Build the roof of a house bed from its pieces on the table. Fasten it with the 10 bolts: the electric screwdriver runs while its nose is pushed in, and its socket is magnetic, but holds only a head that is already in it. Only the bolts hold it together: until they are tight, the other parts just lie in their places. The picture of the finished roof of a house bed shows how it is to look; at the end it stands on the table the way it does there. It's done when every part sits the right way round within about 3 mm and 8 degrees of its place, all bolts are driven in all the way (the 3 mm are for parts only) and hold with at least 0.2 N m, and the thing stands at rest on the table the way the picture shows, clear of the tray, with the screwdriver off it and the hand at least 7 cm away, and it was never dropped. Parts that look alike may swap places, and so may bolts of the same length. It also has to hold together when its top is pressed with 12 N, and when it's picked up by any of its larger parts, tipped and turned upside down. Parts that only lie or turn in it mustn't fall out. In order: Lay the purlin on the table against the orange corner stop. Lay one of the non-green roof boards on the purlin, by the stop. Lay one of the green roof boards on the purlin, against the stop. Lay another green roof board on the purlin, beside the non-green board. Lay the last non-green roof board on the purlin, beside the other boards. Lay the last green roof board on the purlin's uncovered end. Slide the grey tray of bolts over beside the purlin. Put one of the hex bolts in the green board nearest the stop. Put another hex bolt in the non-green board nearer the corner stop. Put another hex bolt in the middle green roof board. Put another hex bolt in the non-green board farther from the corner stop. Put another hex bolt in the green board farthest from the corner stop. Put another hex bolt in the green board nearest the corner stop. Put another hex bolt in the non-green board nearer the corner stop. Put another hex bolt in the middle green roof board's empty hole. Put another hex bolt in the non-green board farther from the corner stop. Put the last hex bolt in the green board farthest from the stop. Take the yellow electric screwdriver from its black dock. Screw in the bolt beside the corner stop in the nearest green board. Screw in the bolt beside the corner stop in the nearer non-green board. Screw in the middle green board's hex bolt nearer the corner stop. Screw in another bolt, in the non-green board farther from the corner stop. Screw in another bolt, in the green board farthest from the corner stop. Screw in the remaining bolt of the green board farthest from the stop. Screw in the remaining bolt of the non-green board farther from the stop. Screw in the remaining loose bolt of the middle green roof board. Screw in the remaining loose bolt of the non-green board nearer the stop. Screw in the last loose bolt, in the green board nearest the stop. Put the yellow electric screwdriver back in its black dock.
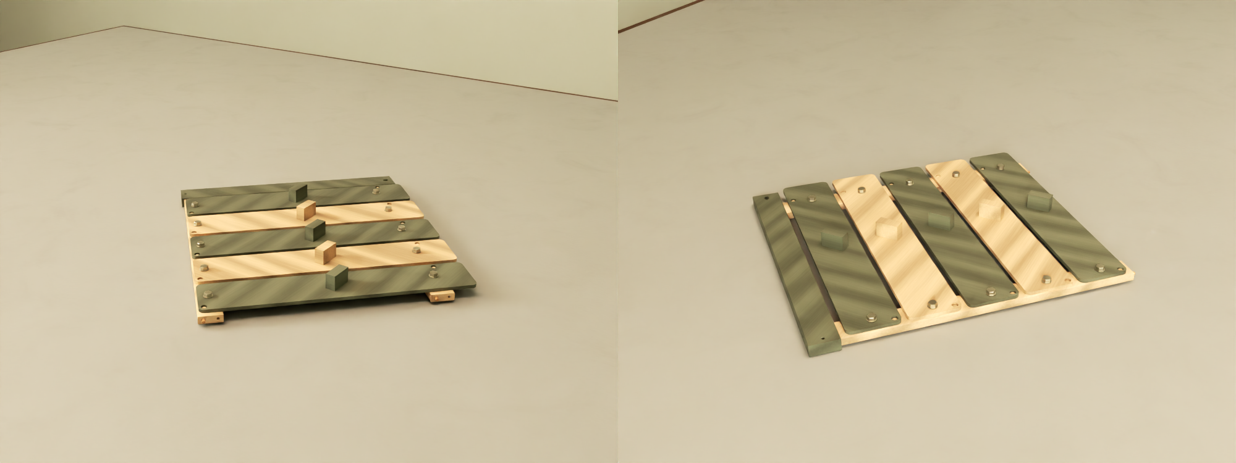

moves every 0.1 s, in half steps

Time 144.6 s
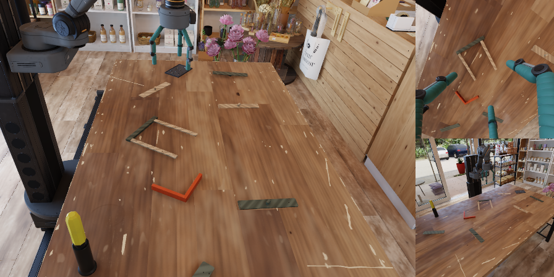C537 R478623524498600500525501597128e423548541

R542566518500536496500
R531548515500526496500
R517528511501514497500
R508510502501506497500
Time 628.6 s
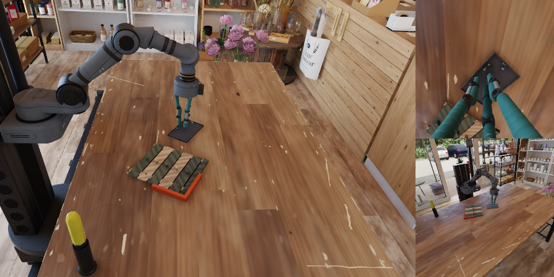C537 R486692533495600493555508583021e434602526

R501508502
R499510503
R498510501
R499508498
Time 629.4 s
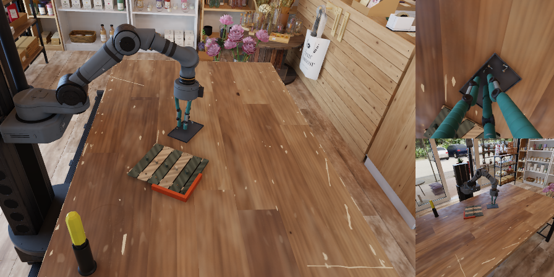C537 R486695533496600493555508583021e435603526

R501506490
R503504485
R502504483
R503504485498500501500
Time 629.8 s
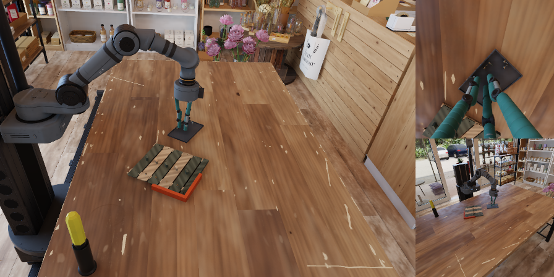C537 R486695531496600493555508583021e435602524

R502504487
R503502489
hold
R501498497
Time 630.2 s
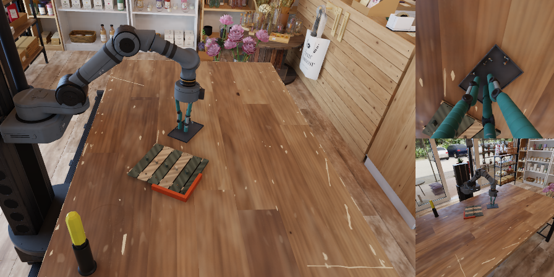C537 R487695529495600493555508583021e435603523

R500492500
R501486502
R501484502
R501486502
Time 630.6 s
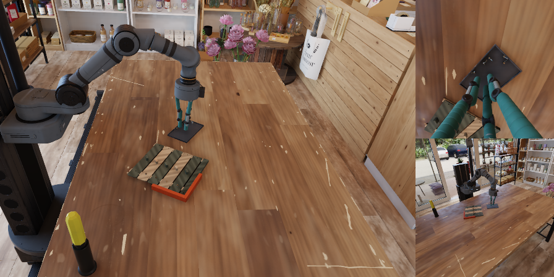C537 R487693529495600493555509583021e435602523

R500488500
R502492499
hold
hold
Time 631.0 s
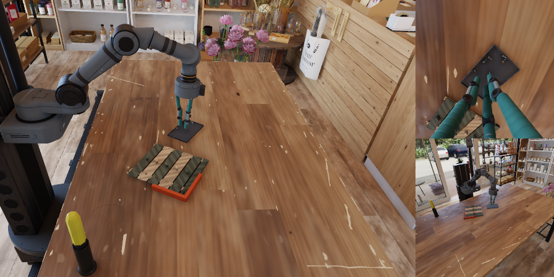C537 R487691529495600493555509583021e435602523

hold
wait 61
R501502502502500499495
R508502510504500498500
R512504518507498496500
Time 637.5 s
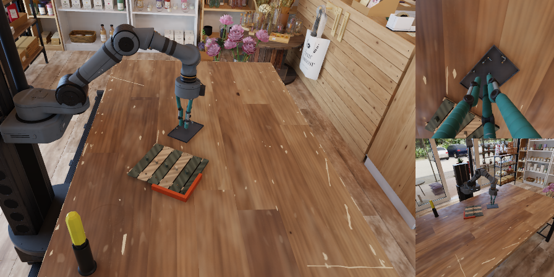C537 R488691529496600494555507583016e435602523

R512506518509498495500
R508504511506498494500
R507502508
R506502506504498498500
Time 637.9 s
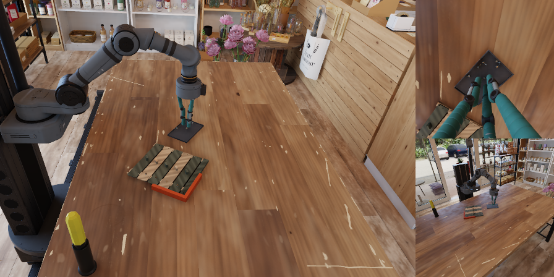C537 R490692532499600498554502584016e435602523

R506502506
R504500503502500499500
R501500502
R500502500
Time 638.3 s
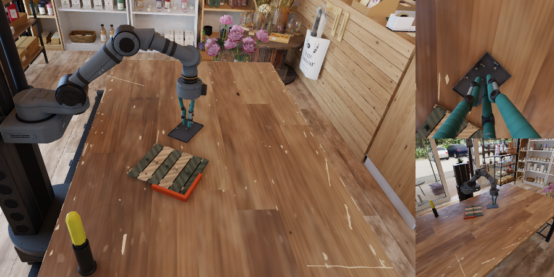C537 R490692533500600500554501584016e435602523

hold
hold
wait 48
R500504500
R501514502502504499500
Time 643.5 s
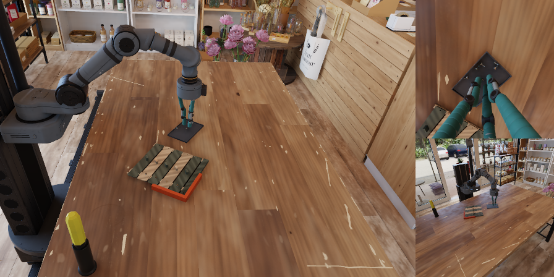C537 R491693533500600500554500584016e435603523

R501520502502506499500
R502516499500506500500
R501510497
R500508500
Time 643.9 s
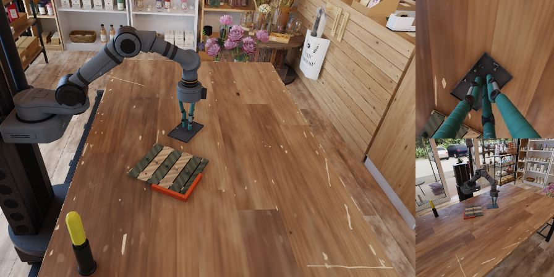C537 R491696533500600500557500582016e436603523

R498506501
hold
R498502501
hold
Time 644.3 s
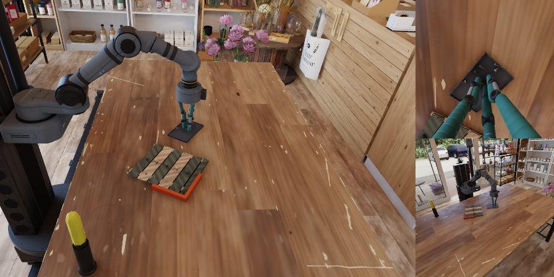C537 R490697534500600500557500582016e436604523

R500502500
hold
R500502500500500500491
hold
hold
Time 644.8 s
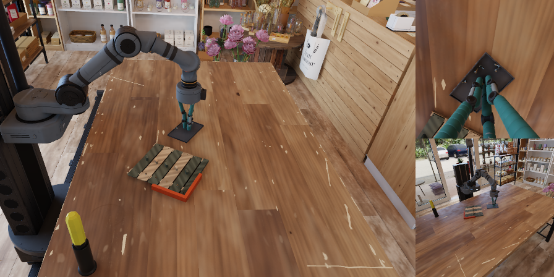C537 R490698534500600500557500582010e436604523

hold
hold
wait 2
R502498499
R502496499
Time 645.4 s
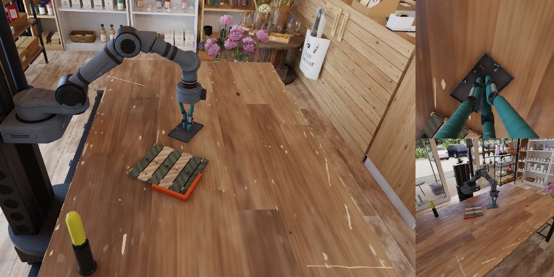C537 R491697534500600500557500582009e436604523

R500492500
R500490500
R500488500
R499486498
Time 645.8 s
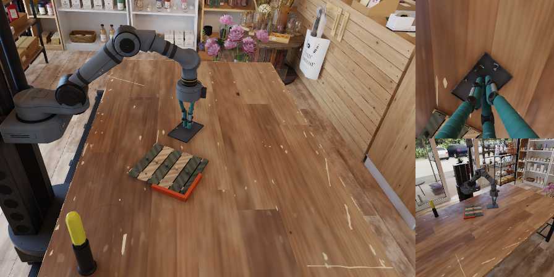C537 R491695534500600500557500582009e436603523

R500486500
R498488501
R499492503
R501496502
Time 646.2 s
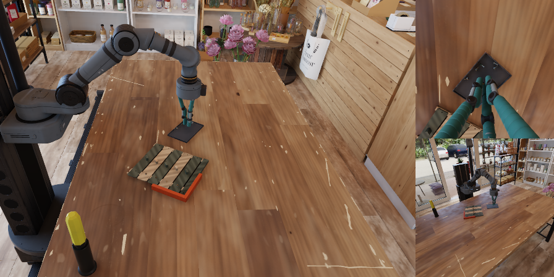C537 R490693534500600500557500582009e435602523

hold
R500500500
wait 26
R499490498
R499476498502500499500
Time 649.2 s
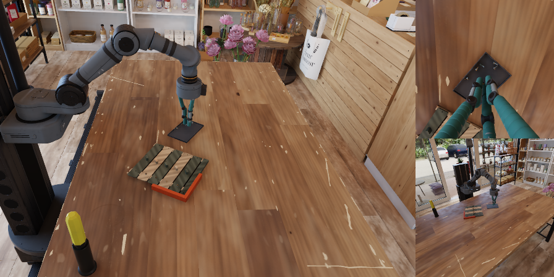C537 R490692534500600500557500582009e435602523

R491466484506500494500
R479464461514502488500
R467472440522502481500
R462484430529502477500
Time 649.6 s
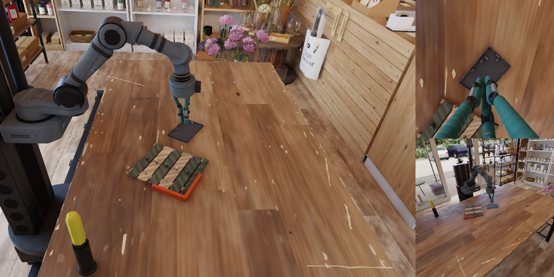C537 R486685526509599510557487581009e424592513

R459494425531500478500
R456500424531500478500
R455500422530502476500
R455498422530502476500
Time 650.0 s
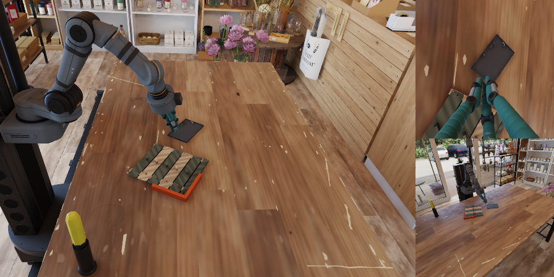C537 R477684509527591531553459574009e408585493

R456498424531500478500
R454498425531500478500
R456496424530500476500
R459496422532500475500
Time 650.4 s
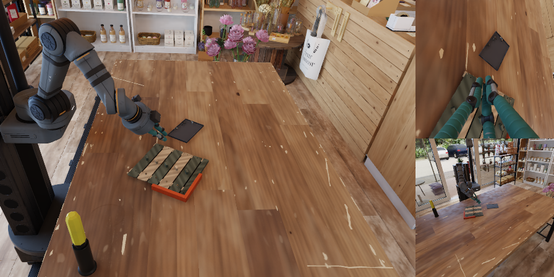C537 R467684492543575550544434562009e398585473

R459496422532500475500
R457496421530500476500
R452494421530500476500
R450494422530500476500
